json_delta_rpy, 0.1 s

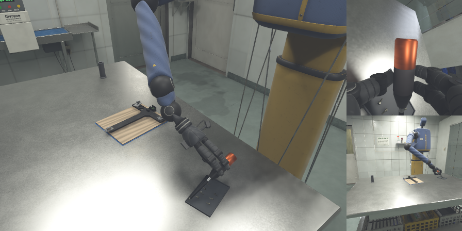R 598 136 79, -24 79 -56, 33 61 72, 28, tips 0 -27 176, 15 24 178, -15 24 178. Base. Camera 1064 524 669, -48 -69 -54, -82 57 0

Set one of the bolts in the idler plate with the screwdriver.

{"arm": {"position": {"x": -1.1, "y": -0.3, "z": 2.8}, "grip": 0.09}}
